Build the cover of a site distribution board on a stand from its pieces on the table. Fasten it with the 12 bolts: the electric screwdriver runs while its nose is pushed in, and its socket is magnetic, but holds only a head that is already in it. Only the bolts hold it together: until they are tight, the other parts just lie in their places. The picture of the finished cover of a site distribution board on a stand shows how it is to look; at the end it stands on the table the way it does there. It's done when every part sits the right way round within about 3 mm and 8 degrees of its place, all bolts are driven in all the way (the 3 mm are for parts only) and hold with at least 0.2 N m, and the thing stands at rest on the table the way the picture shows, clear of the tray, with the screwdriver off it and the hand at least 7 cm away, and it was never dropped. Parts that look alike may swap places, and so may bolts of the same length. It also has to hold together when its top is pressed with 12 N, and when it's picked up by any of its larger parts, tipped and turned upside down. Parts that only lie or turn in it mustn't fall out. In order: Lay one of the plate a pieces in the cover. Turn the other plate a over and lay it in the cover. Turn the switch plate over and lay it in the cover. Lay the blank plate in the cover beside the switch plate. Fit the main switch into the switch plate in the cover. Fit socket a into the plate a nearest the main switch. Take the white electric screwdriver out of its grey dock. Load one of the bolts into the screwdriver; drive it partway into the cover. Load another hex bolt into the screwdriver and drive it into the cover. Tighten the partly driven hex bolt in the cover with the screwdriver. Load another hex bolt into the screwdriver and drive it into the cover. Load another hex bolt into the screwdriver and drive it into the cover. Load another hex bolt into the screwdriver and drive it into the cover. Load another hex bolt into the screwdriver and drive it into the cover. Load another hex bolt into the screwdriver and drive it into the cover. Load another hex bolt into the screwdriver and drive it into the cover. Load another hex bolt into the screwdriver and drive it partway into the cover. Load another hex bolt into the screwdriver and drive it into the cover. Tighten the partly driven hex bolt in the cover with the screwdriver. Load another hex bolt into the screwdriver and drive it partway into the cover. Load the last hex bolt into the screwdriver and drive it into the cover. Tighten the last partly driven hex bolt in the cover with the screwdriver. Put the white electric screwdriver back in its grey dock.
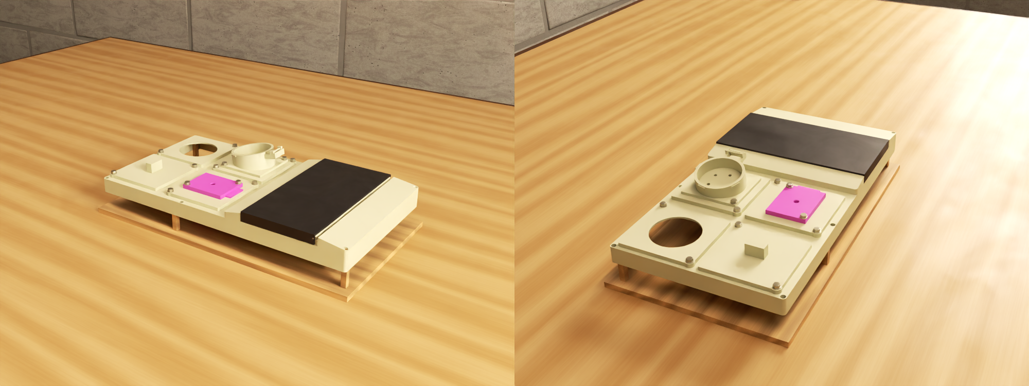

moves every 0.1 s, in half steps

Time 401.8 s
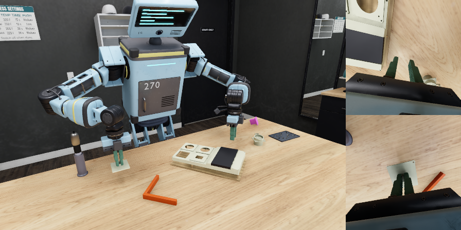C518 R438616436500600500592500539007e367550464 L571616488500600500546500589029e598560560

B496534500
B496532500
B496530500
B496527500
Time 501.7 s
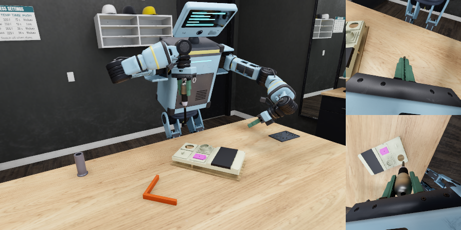C518 R512556489500600500417500556034e438522482 L595608509432561542562517576001e636551559

R600484525500486497500e598464471 L426474480522480520500
R598490521500484497500e595466477 L426478483523482522500
R597490519501484499500 L426476483522482520500e477520487
R598490521500484500500 L427472481523480519500
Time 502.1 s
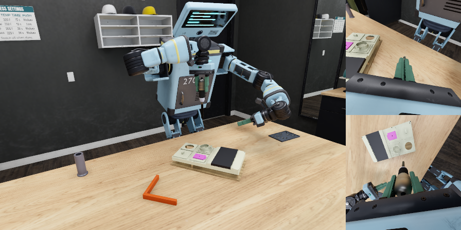C518 R533553493501600500412500547034e459515477 L579603505419542540549512586001e630555556

R598490523499484499500 L429472480523480519500
R593494521499486499500 L429478483522482520500
R580496517500488497500 L431476483520482519500
R554506512501492499500 L443478485518484516500
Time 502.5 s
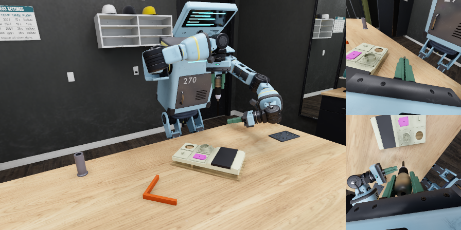C518 R553552498501600500407501537034e480513477 L564597501409524534535502593001e625560555

R527514506500496500500 L457484487513488512500
R510510501 L477490492507494507500
L493496499
L501498501
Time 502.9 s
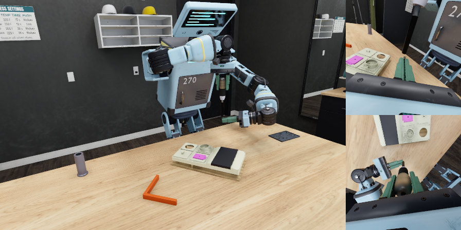C518 R557554499501600499407501536034e484514478 L558595499406516530530498595001e623562555

hold
hold
L500498500
hold
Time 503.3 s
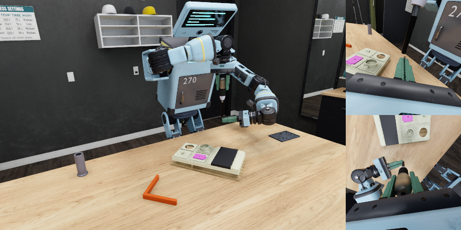C518 R557554499501600500407501536034e484514478 L558595500406516530530498595001e623562555

hold
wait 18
L497498497
L494494495
L496492493
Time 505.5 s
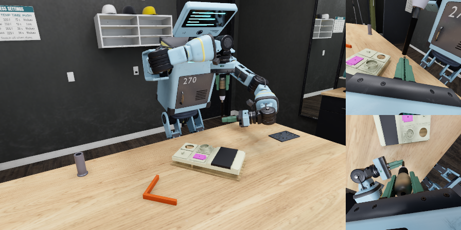C518 R557554499501600500407501536034e484514478 L557594499406516530530498595001e623561555

L497494494
L499496499
L499496501
L500496500
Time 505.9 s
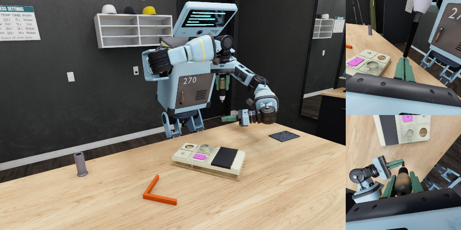C518 R557554499501600500407501536034e484514478 L557593498406516530530498595001e623561554

hold
R497498500500510500500e496492502 L500498500
R497498500500526500500 L500496500
R497498500501544501500
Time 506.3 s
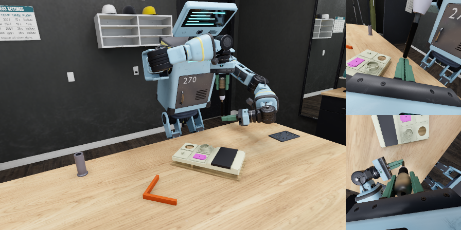C518 R557554499502600499410502544034e483513478 L557592498406516530530498595001e622560554

R499502501501560501500 L500500503
R500500500500568503500
R503498500500570503500 L500498500
R503498500499572501500
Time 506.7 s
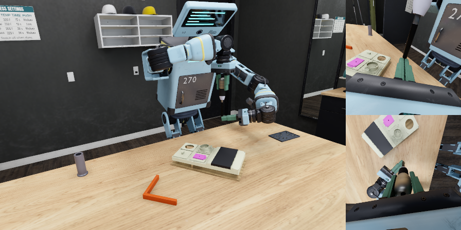C518 R557554499501600500441501580034e483512478 L557592499406516530530498595001e623560554

R503500500499572501500e501484501 L500500497
R501500501500570500500
R501498501500570500500 L500498500
R501496501500570500500
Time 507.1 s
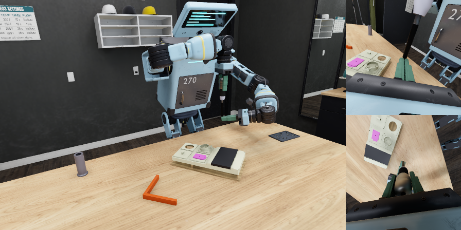C518 R557554499500600499489501599034e484510478 L557592498406516530530498595001e623561554

R501500499501572499500
R500500500501552499500 L500500500
R500500500500522500500
hold
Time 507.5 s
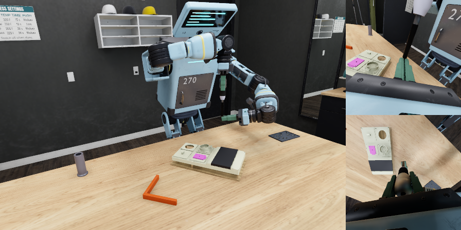C518 R557554499499600499526501597034e484508479 L557592498406516530530498595001e623561554

hold
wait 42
L500498500500500500515
L500500500500500500507
hold
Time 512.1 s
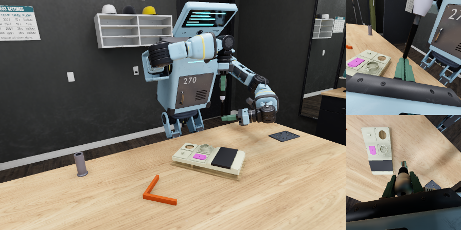C518 R557554499499600499526501597034e484509479 L557592498406517530530498595001e623560554

hold
hold
R500498500
hold
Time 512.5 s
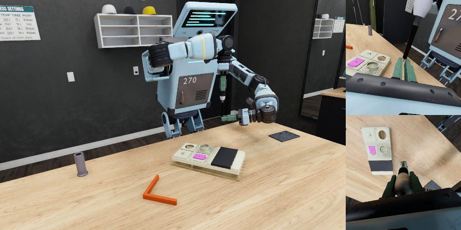C518 R557554499499600499526501597034e484509479 L557592498406516530530498595007e623561554

L513500498501498499500
L531502496503496497500
R496494493 L548508495505490491500
R488490481 L557516501511482485500
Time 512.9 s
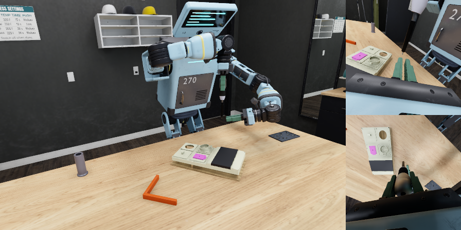C518 R557554497499600499526501597034e484509479 L564593498405520525525494597007e626560556

R476500464 L558520505515478481500e559484539
R466522449 L554520509515476478500
R458538436 L548520510515476478500
R454542432 L547520508515474478500
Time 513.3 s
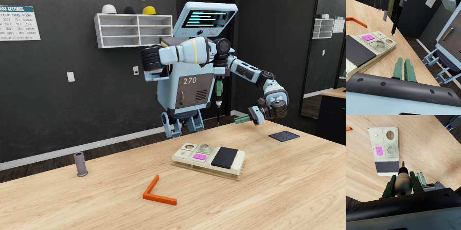C518 R549559486499600499526501597034e475512477 L576598499406532511505480598007e638556565

R454542429e443522496 L551520510515474478500
R454540429 L554520512515474478500
R452540428 L556522514518476478500
R452540428 L554522512516476480500
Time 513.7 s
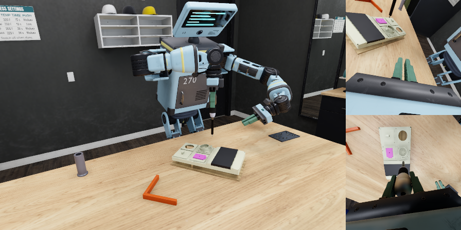C518 R539568470499600499526501597034e464518476 L587602502412547499482470594007e648552574

R460542438 L553520511515474478500
R470546456 L551520512515474478500
R484548474 L553518514515476478500e525464529
R494544489 L554520515516476477500
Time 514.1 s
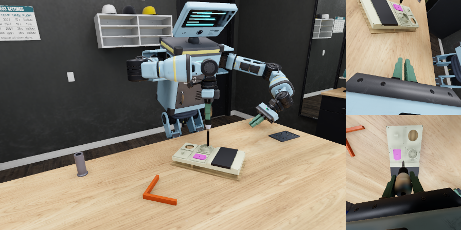C518 R533578462499600499526501597034e458523477 L599606504422561488460465585007e654546581

R501540499 L556518516516474477500
R503536503 L556520516516474480500
R503524503 L557520515515476478500
R501512501 L557520515515476478500
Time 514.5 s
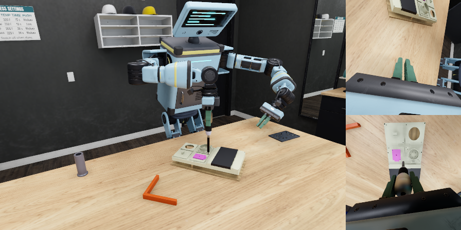C518 R534585462499600499526501597034e458526477 L611611508435574483439464571007e658539586

R500504500 L556520516516476477500
R500500500 L556518516518476478500
R500502500 L557518515515474478500e506466505
L559518516515474478500
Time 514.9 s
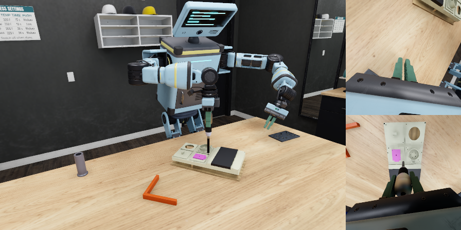C518 R534586462499600499526501597034e458527477 L623615511452586481422468553007e660533589

R500500500 L557516515516476477500
R500502500 L556516516516476477500
L556516516515476478500
L559518516515474478500
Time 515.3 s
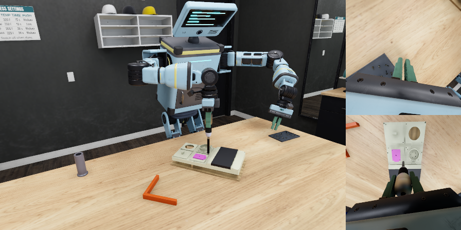C518 R534587462499600499526501597034e459527477 L636618515470594484409476534007e660527589

R500498503 L559518516516474477500
R499498501 L557518518518476478500e498496493
L557518518516476480500e500508497
R501498499 L557518521516474477500e499512499
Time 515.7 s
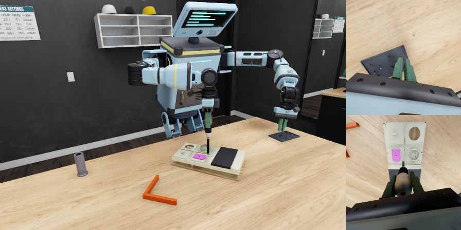C518 R534587462500600499526501597034e458527477 L648623519487599492402488513007e660526588

L554518518515476478500
R503500500 L549526518513478480500
L532536516511484485500e495526490
L514538505
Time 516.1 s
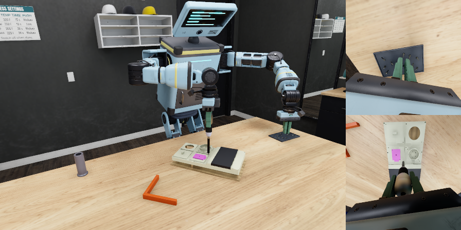C518 R534586462499600499526501597034e459527477 L657629522500600500400500499007e659529586

L504532504
L500516500
L500504500
L500502500
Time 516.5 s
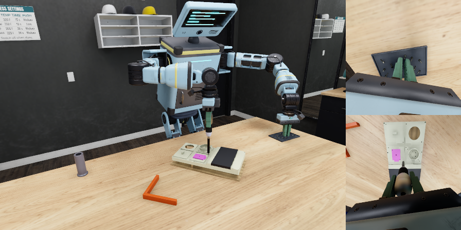C518 R534586462499600499526501597034e459527477 L657632522500600500400500499007e658533585

hold
hold
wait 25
R499502501 L500504500
R497500500 L500508500
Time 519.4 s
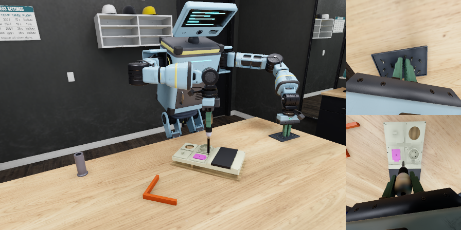C518 R534586462499600499526501597034e459527477 L657632522500600500400500499007e658533585

R497500500 L499508501
R497500500 L497506500
R499498501 L499506501
R497498503 L499506501
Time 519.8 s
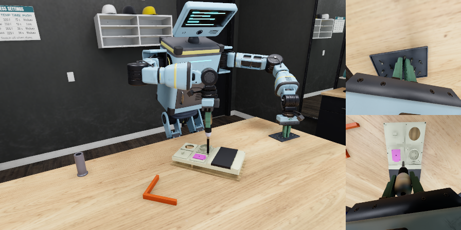C518 R534587462499600499526501597034e458527477 L657634522500600500400500499007e658534585

R499498501 L500506500
L500506500500500500493
R501500499
R501500499
